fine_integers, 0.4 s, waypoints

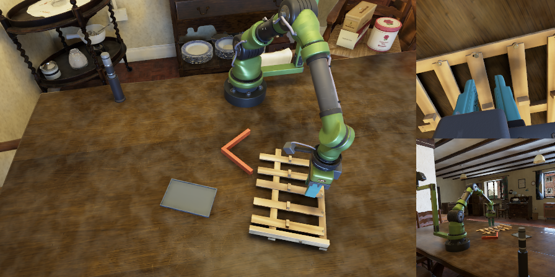R 495 76 812, -1 -2 -100, 92 -39 0, 26. Camera 884 -242 1508, -66 6 -74, 14 99 -4
49451,7578,81171,26083,17275,-312,2600

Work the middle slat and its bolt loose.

48614,6144,81062,29316,10926,-721,2600
